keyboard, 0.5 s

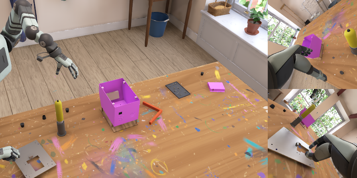R -464 1143 863, 44 87 21, 79 -49 36, 6, tips 13 26 103, 14 51 104, 5 36 61, -9 34 54. L -286 938 1242, 0 100 0, -97 0 23, 81, tips 13 10 103, 18 -89 104, 3 -89 105, -11 -90 102. Base. Camera 1218, 4 63 78, 100 -7 0

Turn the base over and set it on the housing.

R> d17 f2 w20 k3 e26 j18 z8 thumb -1 -14 4 index -2 16 5 middle 0 0 3 ring 0 0 3
